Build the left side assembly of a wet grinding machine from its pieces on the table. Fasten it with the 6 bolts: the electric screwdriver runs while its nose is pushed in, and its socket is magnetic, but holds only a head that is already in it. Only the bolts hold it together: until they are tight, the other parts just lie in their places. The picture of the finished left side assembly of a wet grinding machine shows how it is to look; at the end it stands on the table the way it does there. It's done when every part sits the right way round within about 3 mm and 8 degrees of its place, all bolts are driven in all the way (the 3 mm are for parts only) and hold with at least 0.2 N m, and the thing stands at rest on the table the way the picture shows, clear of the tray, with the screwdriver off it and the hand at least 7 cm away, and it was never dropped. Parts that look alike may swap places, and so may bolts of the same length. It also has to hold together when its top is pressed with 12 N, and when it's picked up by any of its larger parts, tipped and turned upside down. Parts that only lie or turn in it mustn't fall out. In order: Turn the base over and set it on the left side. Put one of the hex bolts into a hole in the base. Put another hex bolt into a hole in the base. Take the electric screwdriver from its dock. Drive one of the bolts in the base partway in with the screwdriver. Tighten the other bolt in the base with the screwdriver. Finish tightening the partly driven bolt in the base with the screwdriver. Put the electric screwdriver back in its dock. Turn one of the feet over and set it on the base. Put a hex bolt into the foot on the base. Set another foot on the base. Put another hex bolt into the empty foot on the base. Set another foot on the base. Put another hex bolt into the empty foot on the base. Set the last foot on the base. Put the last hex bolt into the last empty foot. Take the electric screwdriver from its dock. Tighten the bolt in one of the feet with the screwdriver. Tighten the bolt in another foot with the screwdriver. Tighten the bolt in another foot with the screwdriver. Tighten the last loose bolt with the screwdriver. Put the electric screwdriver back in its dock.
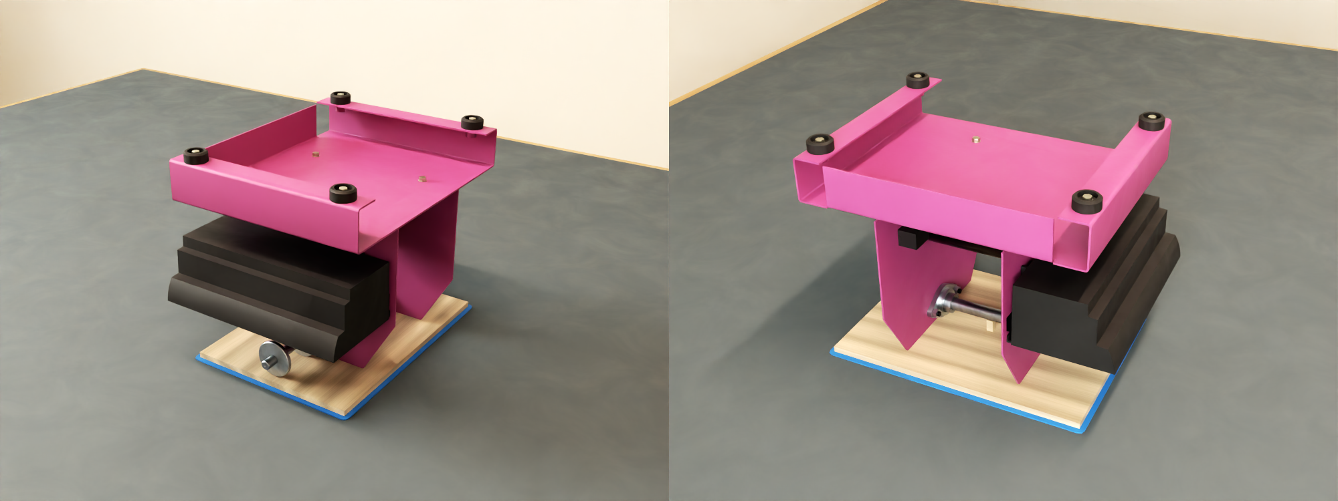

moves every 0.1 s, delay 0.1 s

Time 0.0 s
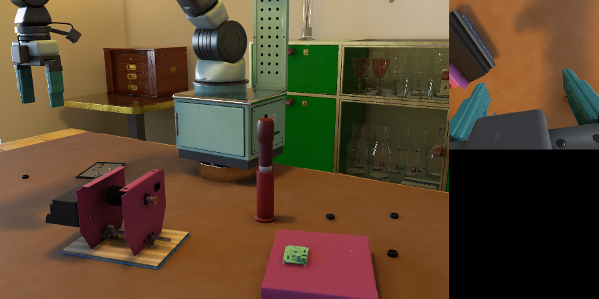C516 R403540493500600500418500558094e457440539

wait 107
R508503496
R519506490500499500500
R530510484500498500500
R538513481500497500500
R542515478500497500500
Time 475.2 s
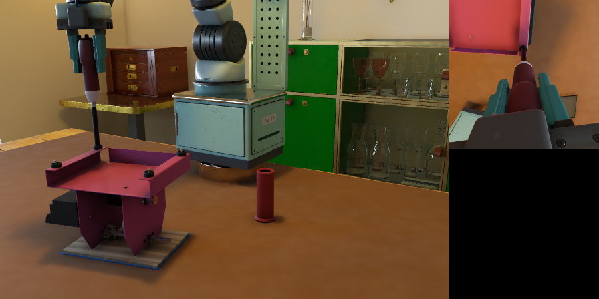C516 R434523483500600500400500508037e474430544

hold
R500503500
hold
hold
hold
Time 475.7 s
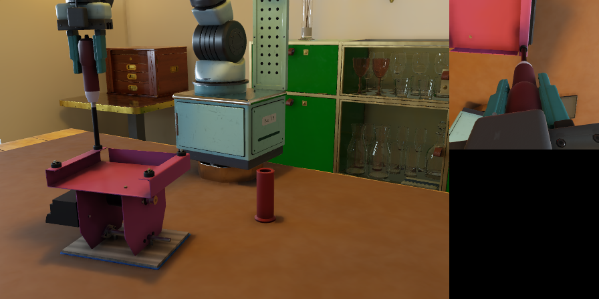C516 R434523483500600500400500508037e474430544

hold
R500504500
hold
hold
hold
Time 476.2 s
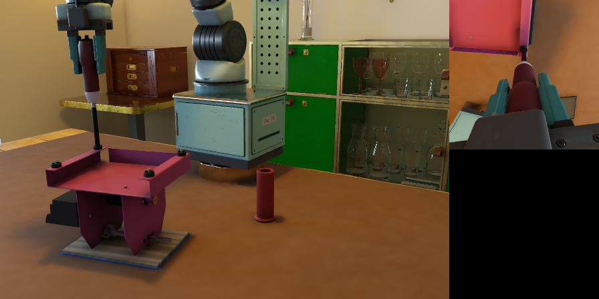C516 R434523483500600500400500507036e474430544

R499503500
hold
hold
R500503500
hold
hold
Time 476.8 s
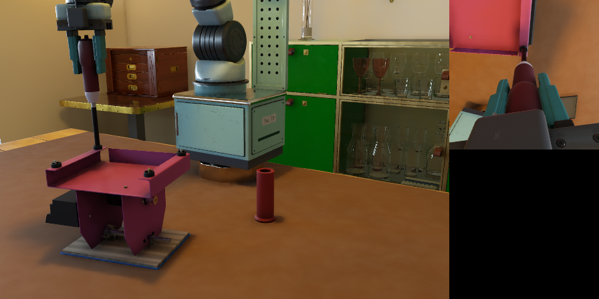C516 R434523483501600500400501508036e474430544

hold
hold
hold
hold
hold
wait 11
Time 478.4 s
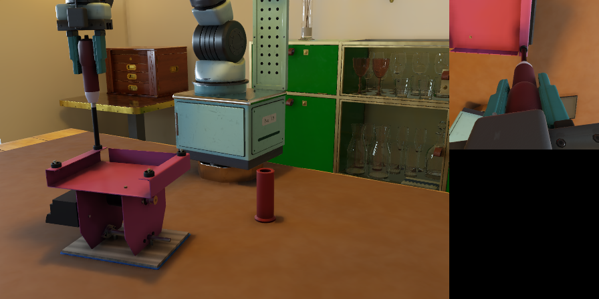C516 R434523483500600500400500508036e474430544

hold
hold
hold
hold
hold
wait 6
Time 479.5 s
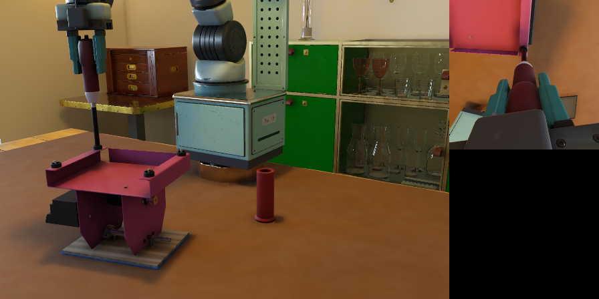C516 R434523483500600500400500508036e474430544

hold
R500499500
R499492499
R499487496
R498483490
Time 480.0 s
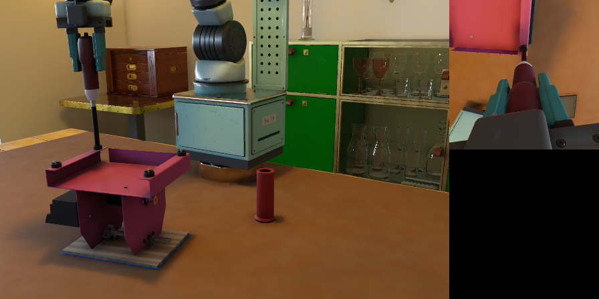C516 R434522483501600500400501508036e474430544

R496486480
R493491468
R492494461
R492496458
R493497460
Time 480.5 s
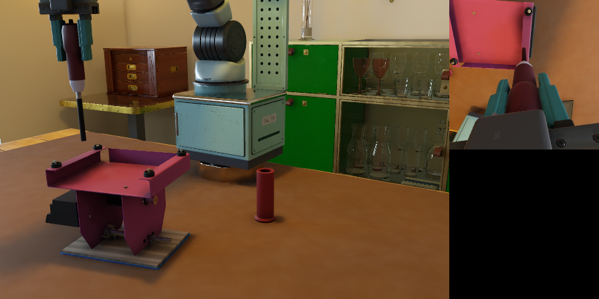C516 R430516468500600500400500508036e471434537

R494498463
R494500471
R496502482
R498503491
R499502495
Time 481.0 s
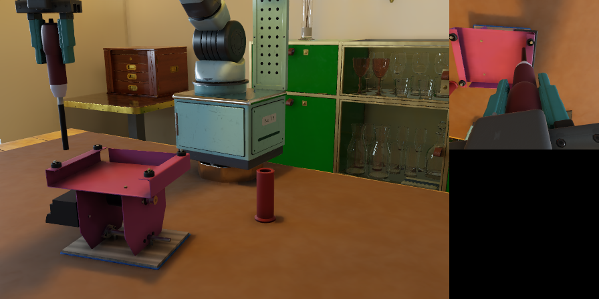C516 R428516453500600500400500508036e466445523

R500501498
hold
hold
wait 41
R498500500
R496500500
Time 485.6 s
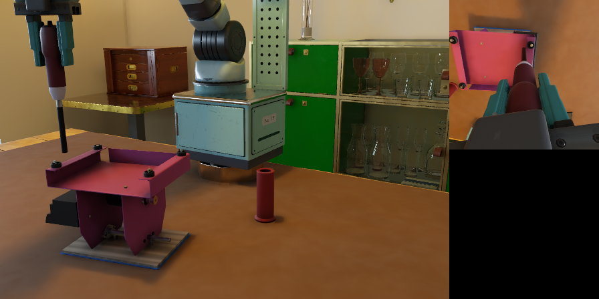C516 R428517452500600500400500508036e466446522

R494500500
R494501500
R494501500
R495501500
R495501500
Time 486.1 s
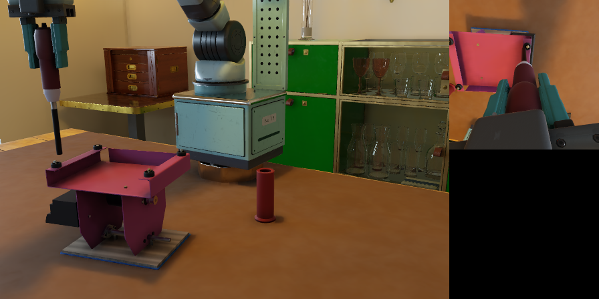C516 R425518451500600500400500508036e464448522

R494502500
R496502500
R498503499
R499502499
R499501500
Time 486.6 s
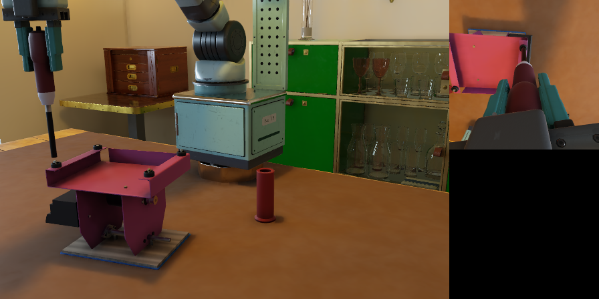C516 R423519451500600500400500508036e463449521

R499501501
hold
R500501500
R500502500
R500502500
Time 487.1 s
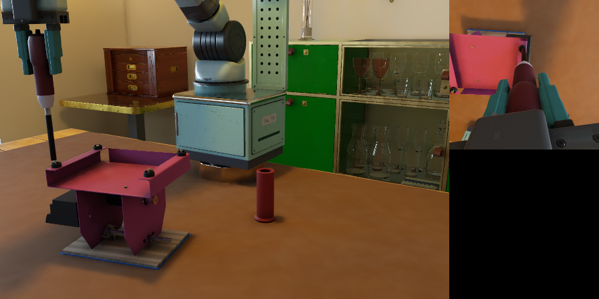C516 R422521451500600500400500508036e463449521

R500499500
hold
hold
hold
hold
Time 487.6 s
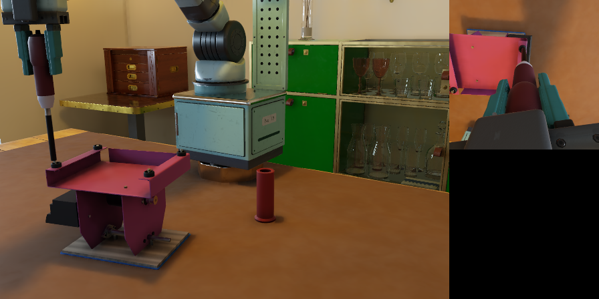C516 R422521451500600500400500508036e463449521

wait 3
R500500500
R498501500
R495502499500500497500
R492502499501500495500
R491501499501500494500
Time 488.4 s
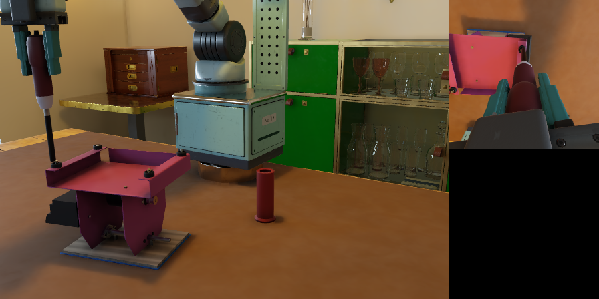C516 R421521451502600500400502508036e461450520

R491501498501500494500
R492501499501500494500
R495501499501500495500
R497500499500500497500
hold
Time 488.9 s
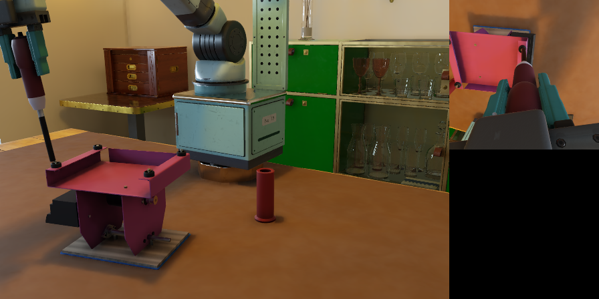C516 R417521451512599502401512509036e454459517

R500500500
hold
hold
R501500500
hold
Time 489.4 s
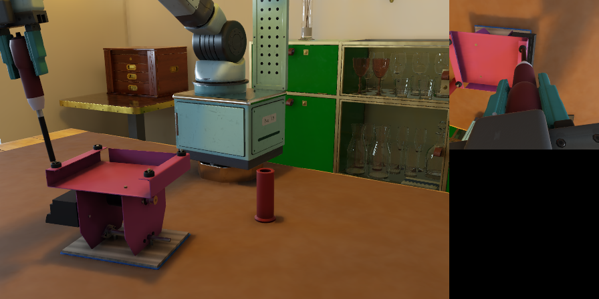C516 R417521451513599502401513509036e454459517

hold
R501500500
R505500501499500504500
R510499501499500508500
R513499502499500509500
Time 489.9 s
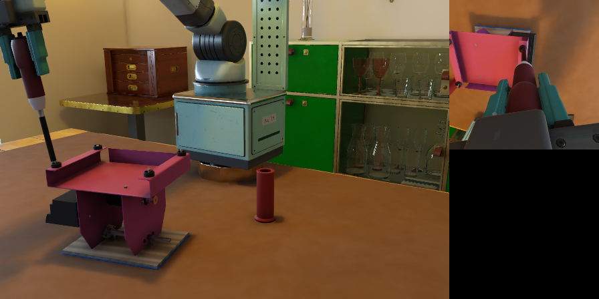C516 R417521451513599502401512509036e455457518

R513500502499500508500
hold
R501501501500500501500
R499500501
R501500500
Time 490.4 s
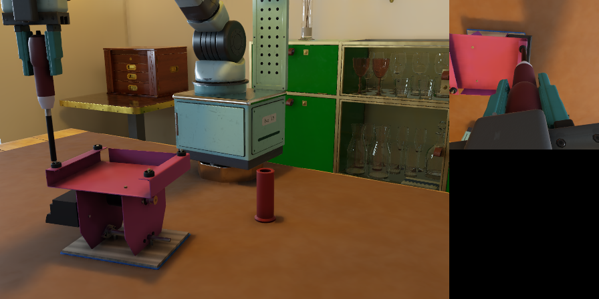C516 R422521451500600500400500508036e463449521

R501500500
hold
hold
hold
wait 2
R500500499
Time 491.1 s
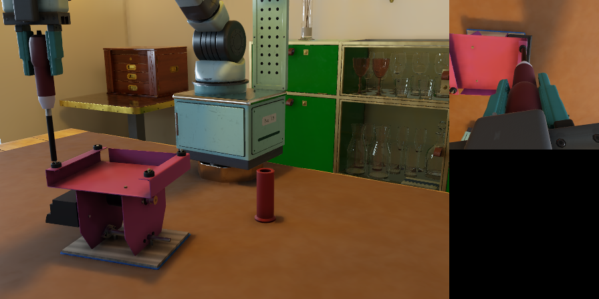C516 R423521451499600500400499508036e463449521

hold
hold
R501499502
R500500501
R498500499
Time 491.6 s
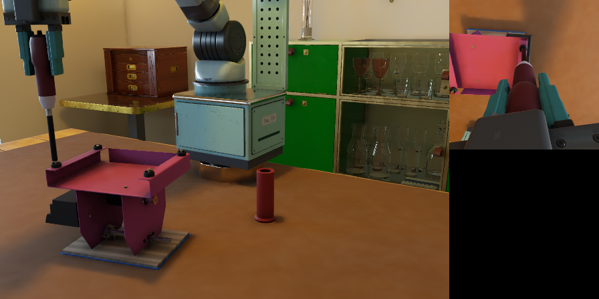C516 R423521452500600500400500508036e463449521

R499500499
R502499500
R501500501
R498500501
hold
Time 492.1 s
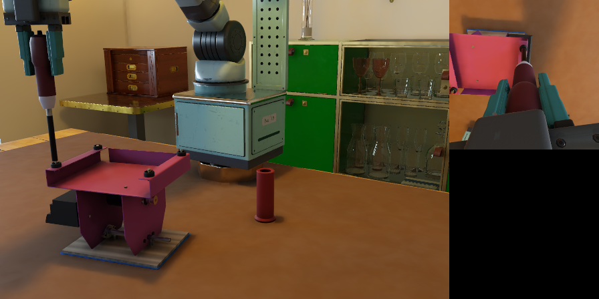C516 R423521452500600500400500508036e463449521

R500500500
R501500499
hold
hold
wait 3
R500498500
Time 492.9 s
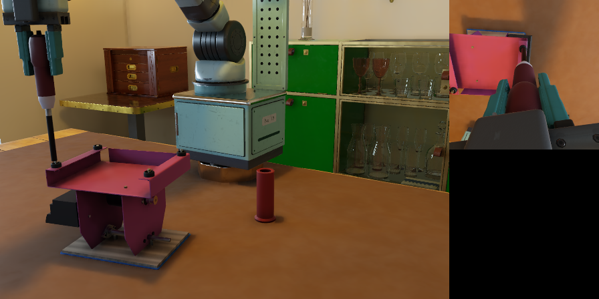C516 R423521451500600500400500508036e463449521

R500493500
R502489500
R506490499
R509493498
R510496498
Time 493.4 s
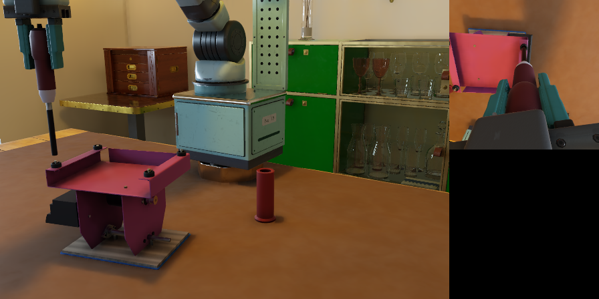C516 R423518451500600500400500508036e464448521

R508497499
R505498500
R503498500
hold
hold
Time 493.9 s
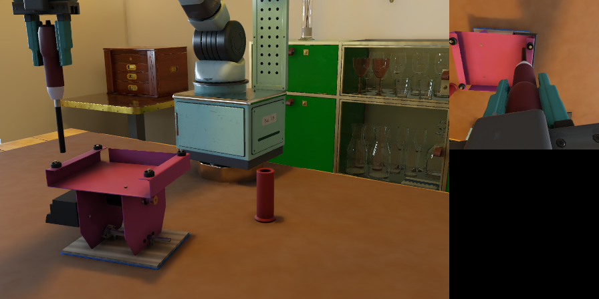C516 R427517451500600500400500508036e466447522

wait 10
R498500500
R496501501
R495501501
R495501501
R495501501
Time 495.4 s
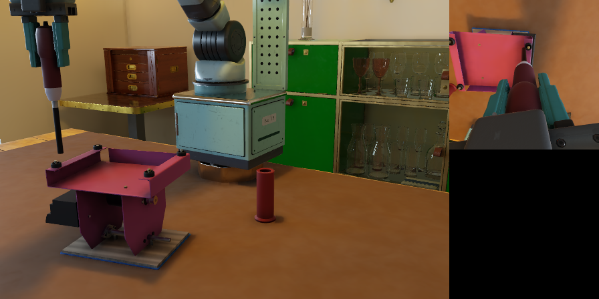C516 R426517451500600500400500508036e465447522

R495501501
R496501501
R496501500
R496502500
R497502500
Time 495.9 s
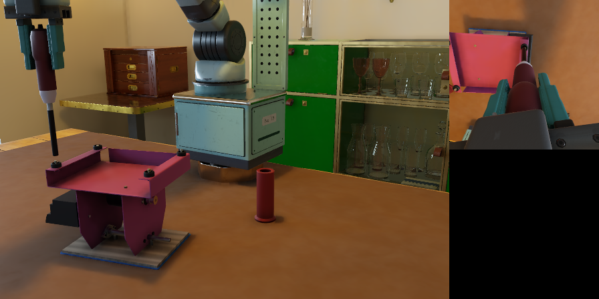C516 R423518451500600500400500508036e464448521

R499503500
R500503500
R500502500
R500501500
R500501500
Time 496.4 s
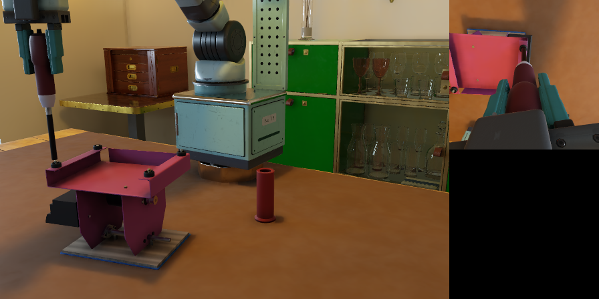C516 R423520451500600500400500508036e463449521

R500501500
R500501500
R500499500
hold
hold
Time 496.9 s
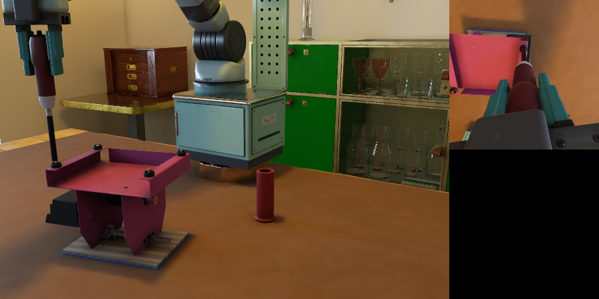C516 R423521451500600500400500508036e463449521

hold
hold
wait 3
R499500500
R499500501
R500501504498500500500
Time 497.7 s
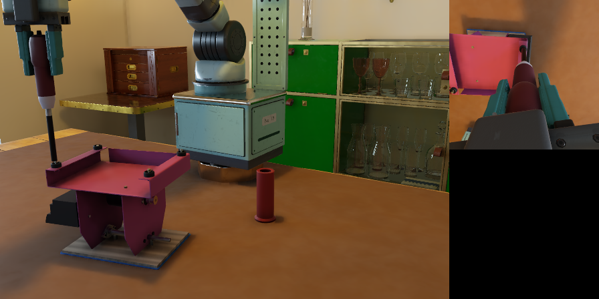C516 R423521451500600500400500508036e463449521

R501502508496500501500
R502502510494500501500
R502501509494500501500
R502501508495500501500
R501501507496500501500
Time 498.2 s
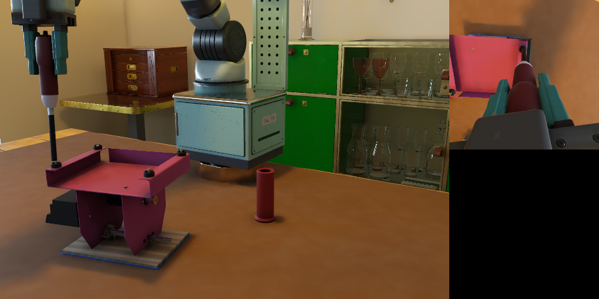C516 R423521456498599490400499508036e465442528

R501501505497500500500
hold
R500500500500500500500
hold
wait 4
R500500497502500500500
